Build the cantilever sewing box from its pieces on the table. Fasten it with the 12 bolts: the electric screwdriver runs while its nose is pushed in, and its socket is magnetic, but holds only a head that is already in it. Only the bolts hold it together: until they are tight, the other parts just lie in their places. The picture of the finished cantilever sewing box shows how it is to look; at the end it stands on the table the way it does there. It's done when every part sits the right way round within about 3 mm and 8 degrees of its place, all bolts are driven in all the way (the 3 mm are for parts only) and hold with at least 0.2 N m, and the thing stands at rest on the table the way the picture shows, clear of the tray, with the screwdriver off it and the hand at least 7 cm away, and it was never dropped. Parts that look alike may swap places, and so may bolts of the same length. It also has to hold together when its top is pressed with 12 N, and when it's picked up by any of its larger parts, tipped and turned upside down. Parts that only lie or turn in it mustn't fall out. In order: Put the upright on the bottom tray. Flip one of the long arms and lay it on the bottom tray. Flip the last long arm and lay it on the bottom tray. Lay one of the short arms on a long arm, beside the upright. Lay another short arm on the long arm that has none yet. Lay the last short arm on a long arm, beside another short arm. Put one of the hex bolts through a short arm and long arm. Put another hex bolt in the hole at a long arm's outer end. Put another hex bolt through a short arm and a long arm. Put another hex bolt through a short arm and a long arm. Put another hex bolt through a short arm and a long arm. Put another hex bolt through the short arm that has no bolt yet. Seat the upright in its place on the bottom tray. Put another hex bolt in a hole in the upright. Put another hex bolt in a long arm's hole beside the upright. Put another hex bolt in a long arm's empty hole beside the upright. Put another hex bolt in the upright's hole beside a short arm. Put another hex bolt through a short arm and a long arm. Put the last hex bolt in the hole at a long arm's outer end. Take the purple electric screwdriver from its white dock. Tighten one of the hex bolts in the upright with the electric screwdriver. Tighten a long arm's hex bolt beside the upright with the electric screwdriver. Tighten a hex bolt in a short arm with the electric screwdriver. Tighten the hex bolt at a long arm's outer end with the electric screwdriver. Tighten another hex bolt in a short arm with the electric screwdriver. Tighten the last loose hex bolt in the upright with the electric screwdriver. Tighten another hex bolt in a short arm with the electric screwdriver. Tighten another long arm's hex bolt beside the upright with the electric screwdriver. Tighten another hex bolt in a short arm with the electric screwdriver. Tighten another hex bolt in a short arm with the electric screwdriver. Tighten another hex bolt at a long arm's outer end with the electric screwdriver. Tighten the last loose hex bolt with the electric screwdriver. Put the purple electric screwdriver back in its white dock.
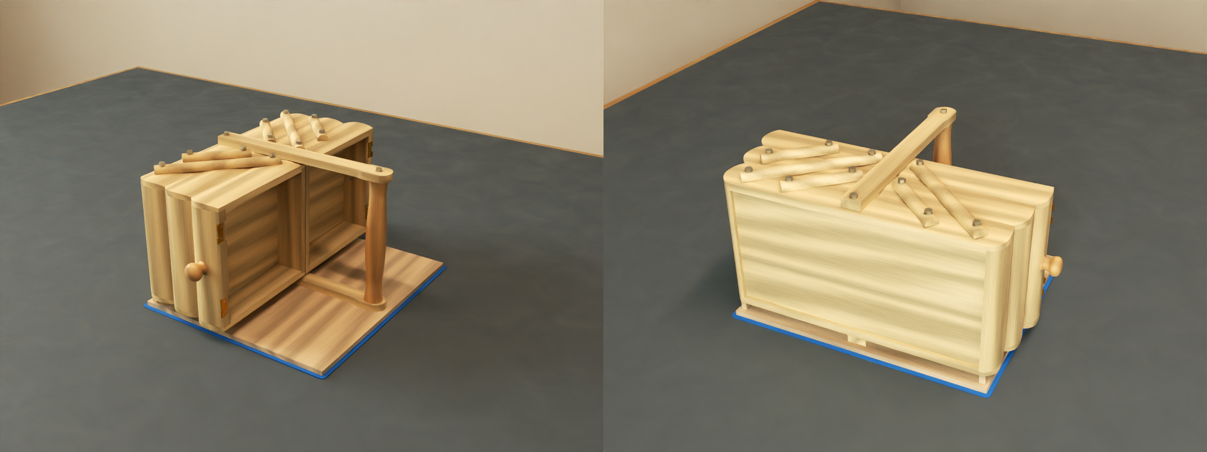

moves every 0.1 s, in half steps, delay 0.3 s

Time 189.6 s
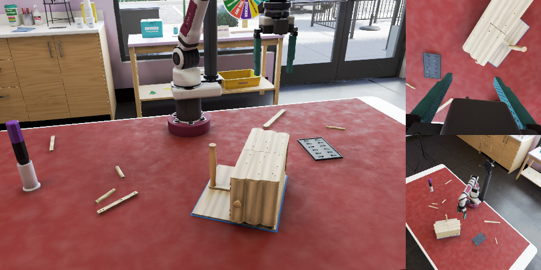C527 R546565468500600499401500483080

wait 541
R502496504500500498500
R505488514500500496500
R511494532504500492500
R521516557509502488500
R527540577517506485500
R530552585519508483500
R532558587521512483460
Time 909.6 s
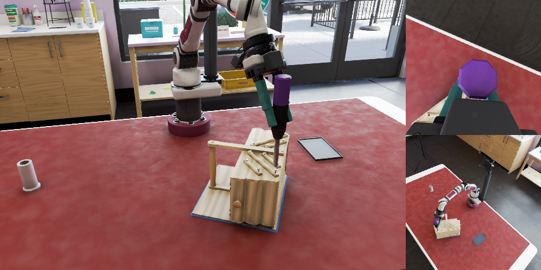C527 R537574407524587456412500452031

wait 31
R500502500498500500500
R502504502
R502504502
R500502500
R500502500
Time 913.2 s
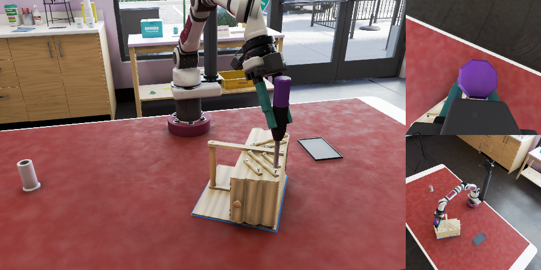C527 R537575407524586456412500452031

R500502500
hold
R500502500
hold
R500504500
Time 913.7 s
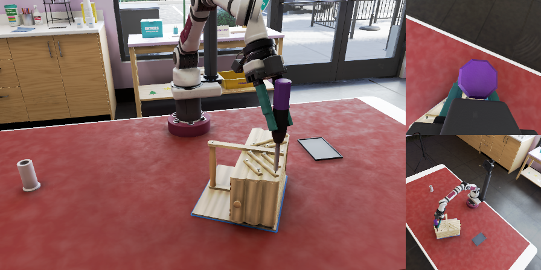C527 R538577407524586455412499452031

R500506500
R500508500
hold
R500508500
hold
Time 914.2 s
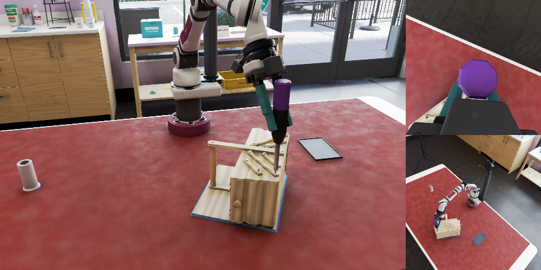C527 R538577407524586455412499452031

R500508500
hold
R500506500
hold
R500508500
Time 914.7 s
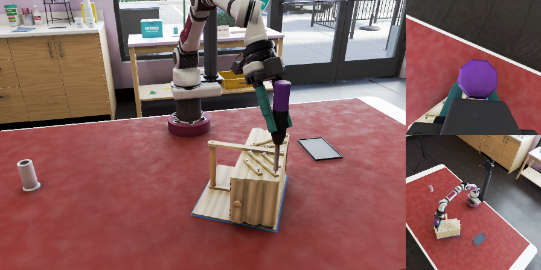C527 R538577407524586455412499452031

hold
hold
hold
R500508500
hold
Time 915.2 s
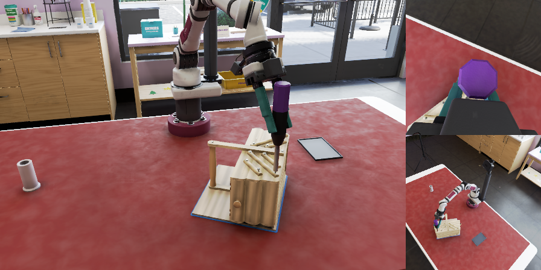C527 R538578407524586455412500452031

R500508500
hold
R500508500
hold
R502508500
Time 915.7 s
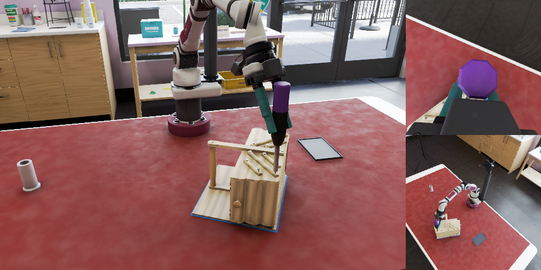C527 R537578407524586455412500452031

hold
R500508500
hold
R500508500
hold
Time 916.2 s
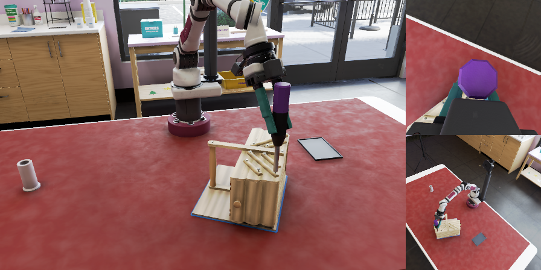C527 R538578407524586455412499452031

hold
hold
hold
R500508500
hold
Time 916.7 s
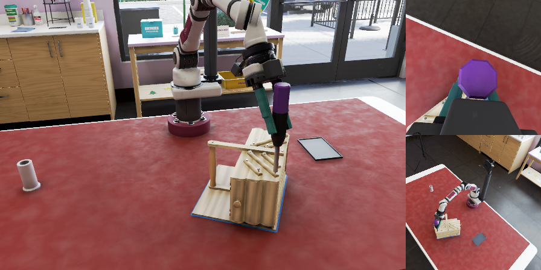C527 R538578407524586455412499452031

hold
hold
R500508500
hold
R500508500
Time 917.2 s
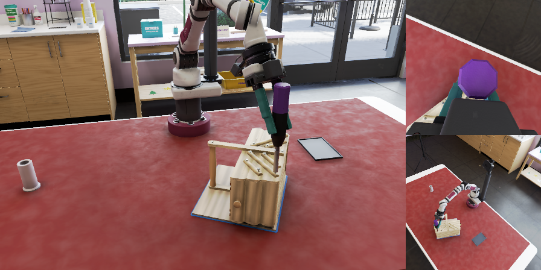C527 R538579407524586455412500452031

hold
hold
R500508500
hold
hold
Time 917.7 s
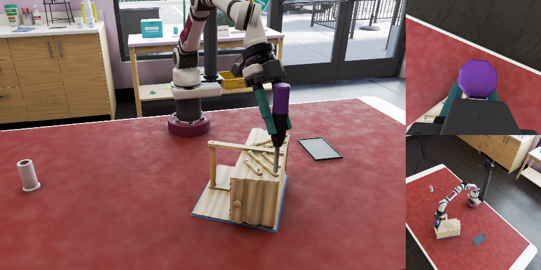C527 R538579407524586455412500452031

R500508500
hold
hold
hold
R500508500
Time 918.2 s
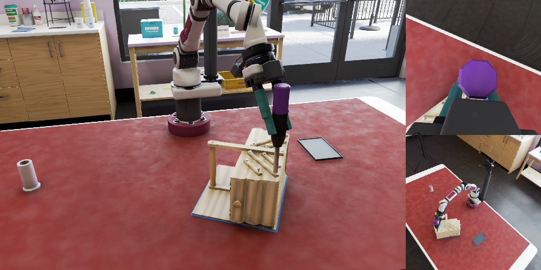C527 R537579407524586455412500452031

hold
hold
R500508500
hold
hold
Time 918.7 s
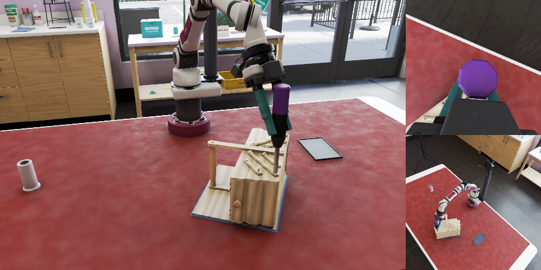C527 R538579407524586455412500452031

hold
R500508500
hold
hold
hold
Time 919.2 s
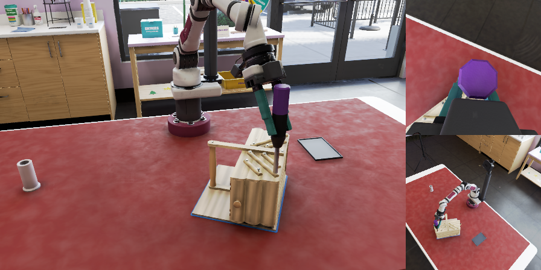C527 R538579407524586455412500452031

hold
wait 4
R500498500
R500484500
R490474500
R474464503
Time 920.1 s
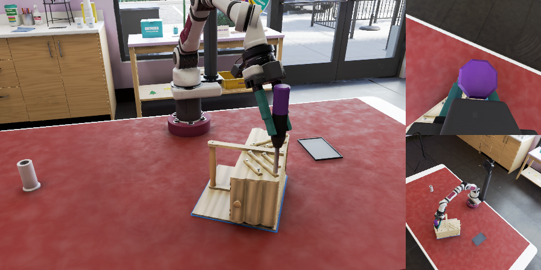C527 R538579407524586455412500452031

R464474506
R460488508
R468500507
R478508505
R490508502
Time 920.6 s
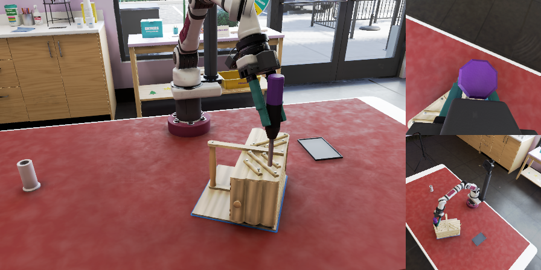C527 R533574408524586455412500452031

R496504502
hold
hold
hold
hold
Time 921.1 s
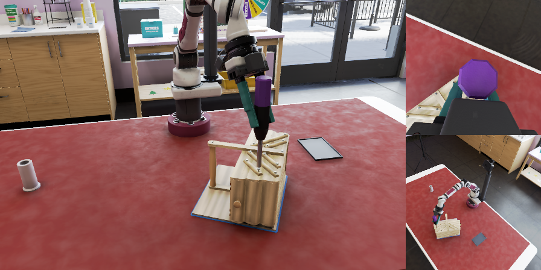C527 R528575409524586455412499452031

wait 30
R500500502
R500502502498502500500
R500502502
R500502502
R500502502
R500502500
R502502500
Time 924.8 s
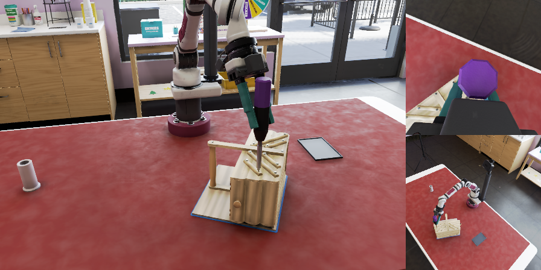C527 R528576409523586455412499453031

hold
R502502502
R502500502
R502502502
R502504502
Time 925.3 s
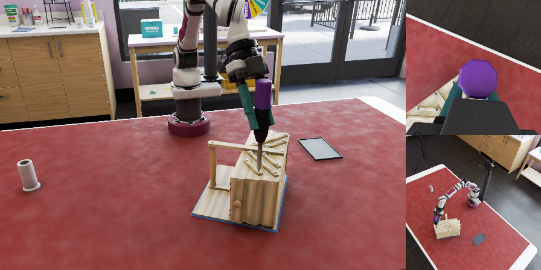C527 R529577409523586455412499453031

R500506500
R500506500
R500506500
R502508502
R502508502502500500500
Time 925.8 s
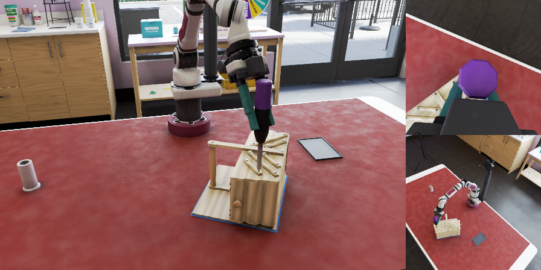C527 R529577409523586454412498453031

hold
hold
R502508500
hold
R500508500
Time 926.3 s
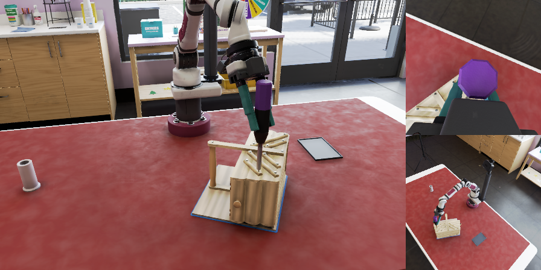C527 R529577410523586454412498453031

hold
R500508500
hold
R500508500
R500510502
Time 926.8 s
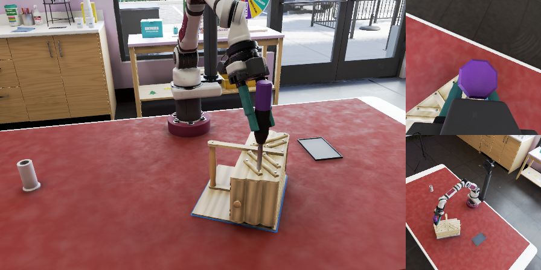C527 R529578409523586454412499453031

hold
hold
R500508500
hold
hold
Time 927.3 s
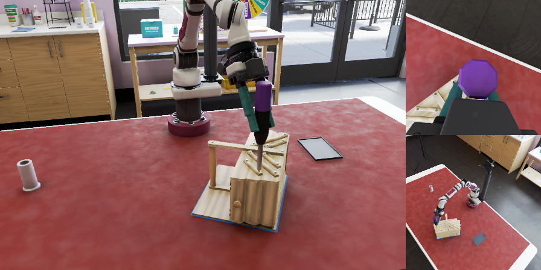C527 R529578410523586454412498453031

hold
hold
R500508500
hold
hold
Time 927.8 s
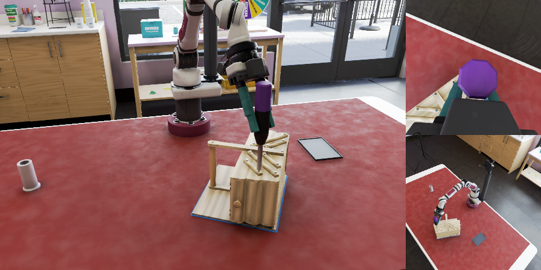C527 R529578410523586454412499453031

R500508500
hold
hold
R500508500
hold
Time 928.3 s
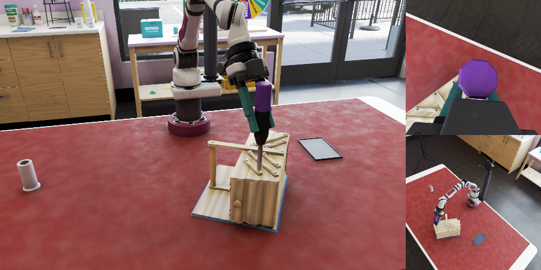C527 R529578409523586455412499453031

hold
hold
hold
R500508500
hold
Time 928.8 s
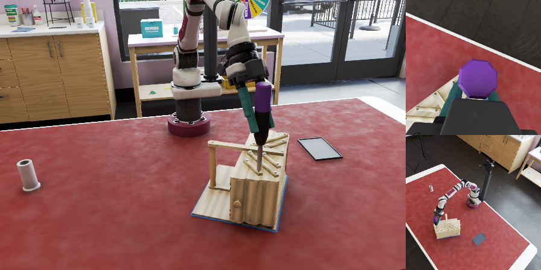C527 R529579409523586454412499453031

R500508500
hold
hold
R500508500
hold
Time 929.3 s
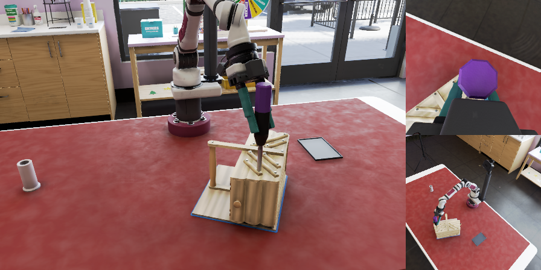C527 R529579410523586454412499453031

hold
hold
R500508500
hold
R500508500
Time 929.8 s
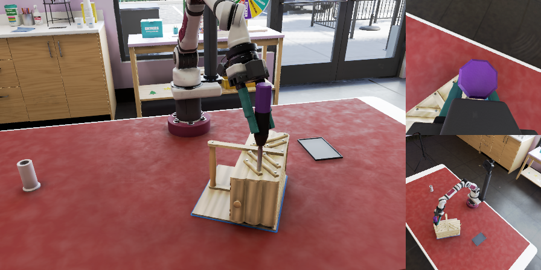C527 R529579410523586454412499453031

hold
hold
R500508500
hold
hold
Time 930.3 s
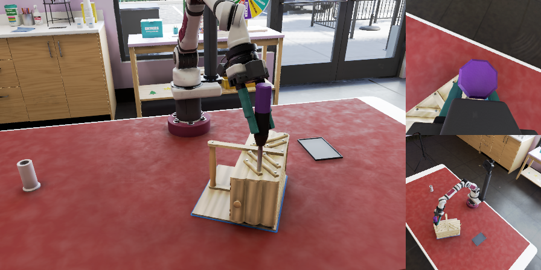C527 R529579410523586455412499453031

R500508500
hold
hold
hold
hold
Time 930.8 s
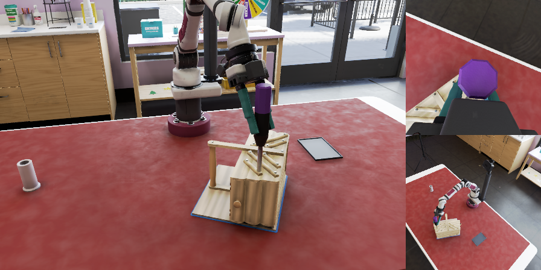C527 R529579410523586455412499453031

hold
hold
hold
hold
hold
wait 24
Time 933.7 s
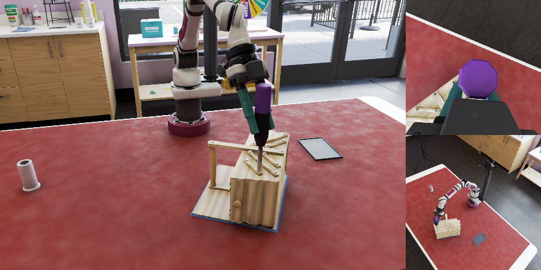C527 R529579410523586455412499453031

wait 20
R500498500
R500480502
R494456502498500500500
R482428505494502498500
R460424510490506496500
R431440521494510498500
R407464528498514500500
R395488533502518502500
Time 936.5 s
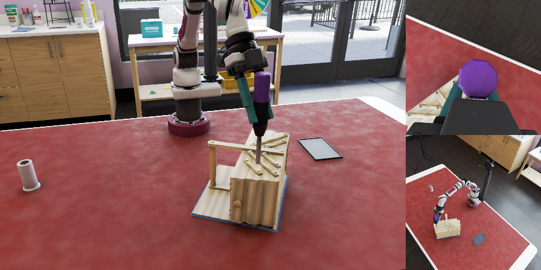C527 R527571410523585453412498453031

R391502533506520502500
R389506531508520502500
R387508529506522502500
R387510527506522502500
R387510527506524502500
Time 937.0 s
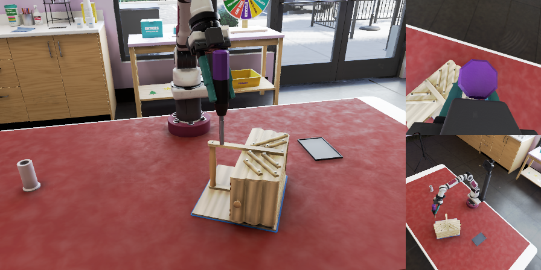C527 R505563417518584449406498465031

R389510529504524502500
R389508531504524500500
R387508533504524500500
R385506533502524502500
R387508533502524502500
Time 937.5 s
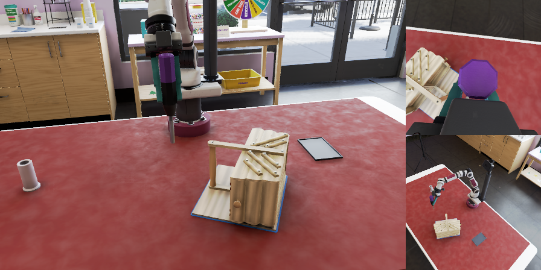C527 R476566423508586450401500484031

R389510531502524502500
R389510531502526502500
R389510533500526502500
R390514537500524502500
R390514537500524502500
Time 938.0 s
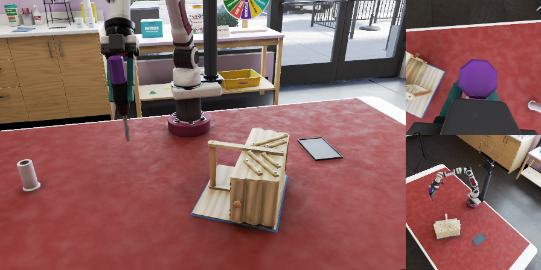C527 R448568431499587451400501504031

R389510535498524502500
R389508533498522502500
R387508535498522502500
R387508535498522504500
R387508535496520506500
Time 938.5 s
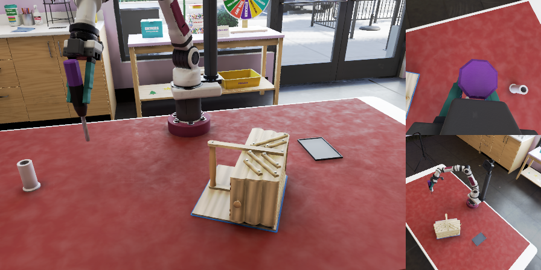C527 R420571440488587452403500525031

R387510535496520506500
R387514535496520506500
R393526533498518504500
R401544528500516502500
R419560522502512500500
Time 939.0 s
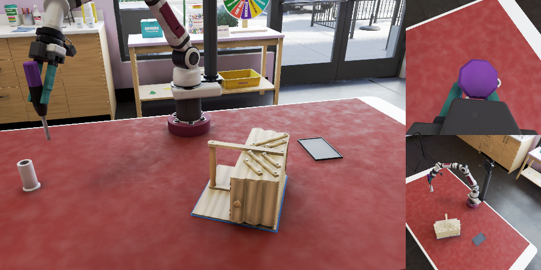C527 R391574448478585453409499542031

R445568516502508498500
R470568511502504496500
R488560505502502498500
R498554500
R502554500
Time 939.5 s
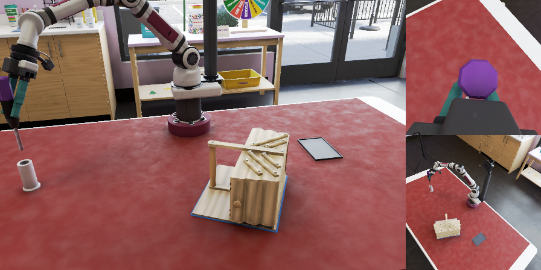C527 R369586454473586456415499552031

R502556500
R502554500
R502548500
R502544500
R502534500
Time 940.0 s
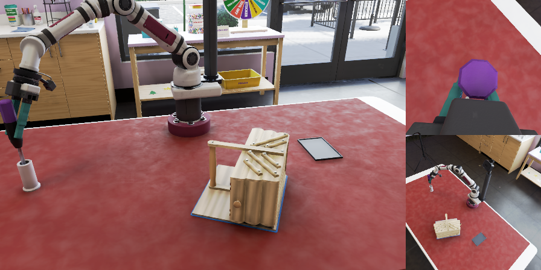C527 R367601454473586457415500553031

R500528502
R500520502
R498516500
R500512500
hold
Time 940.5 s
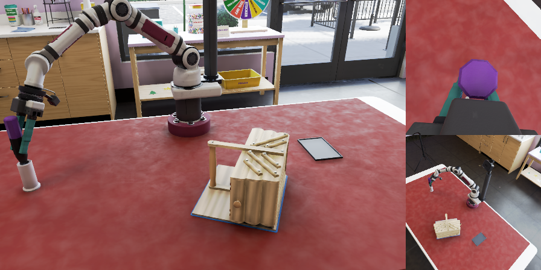C527 R368612454473586457415500553031

hold
hold
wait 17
R498502500500500502521
hold
hold
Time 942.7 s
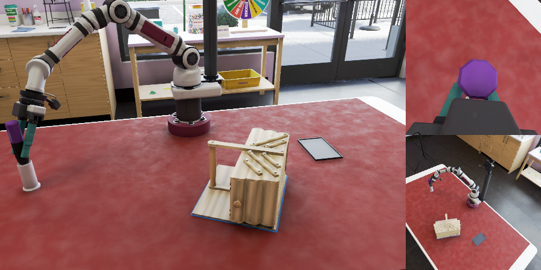C527 R368615454474587457415500553031

R498500500500500500500
R500496500
R506480508
R513458517
R517440529
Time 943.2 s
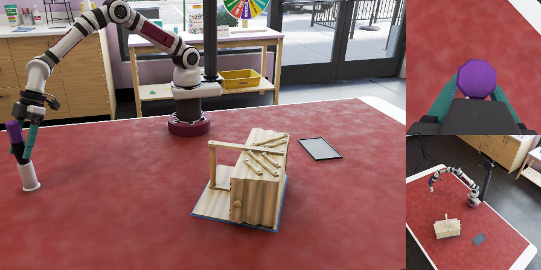C527 R367615454473586457415500553052

R522432535
R521436531
R517446525
R511466516
hold
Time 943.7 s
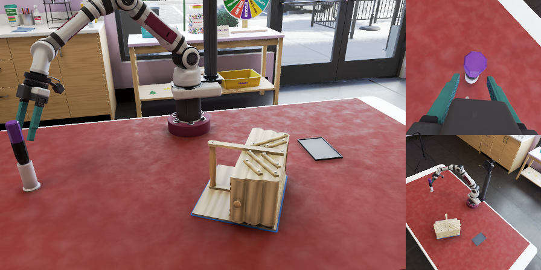C527 R371602460473586457415499553052

hold
R500500500
hold
hold
hold
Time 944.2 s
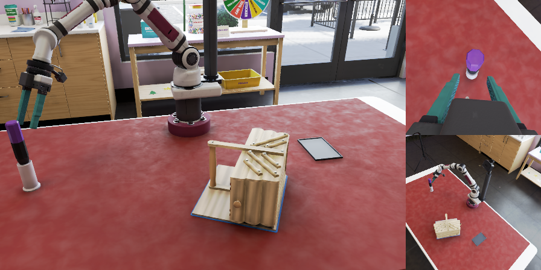C527 R373596463473586457415499553052

hold
hold
hold
hold
hold
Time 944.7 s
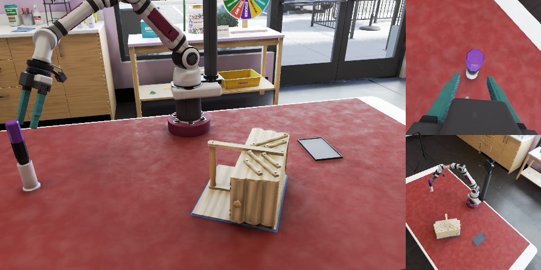C527 R373596463473586457415499553052

done
